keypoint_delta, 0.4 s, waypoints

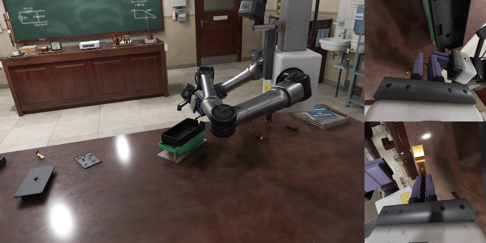R 84 566 1367, 45 45 -77, -20 89 41, 7. L 73 504 1303, -9 98 16, -43 -18 88, 14. Base. Camera 779, -2 41 91, 100 6 0

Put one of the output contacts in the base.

R448473476485589562475567564 L502488498 B500500500
